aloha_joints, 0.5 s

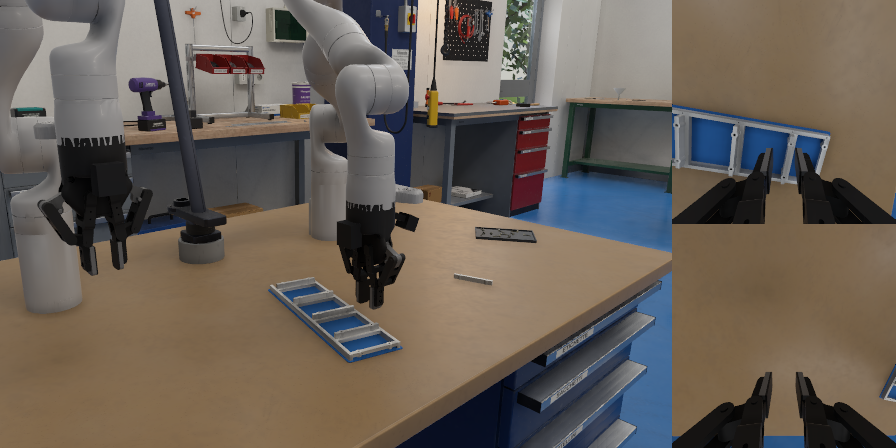R joints -14 14 -12 116 4 50 0, 400 -350 186, 0 0 -100, 0 100 0, 26. L joints 49 49 26 81 -22 56 75, 517 12 75, 1 1 -100, 100 -6 1, 24. Camera 1093 -584 408, -71 65 -26, 67 74 1
[0.860, 0.847, 0.449, 1.415, -0.389, 0.971, 1.306, 0.28, -0.239, 0.246, -0.211, 2.022, 0.063, 0.880, -0.006, 0.30]

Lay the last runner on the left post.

[0.844, 0.759, 0.577, 1.636, -0.487, 0.899, 1.032, 0.28, -0.238, 0.245, -0.211, 2.022, 0.063, 0.880, -0.007, 0.30]
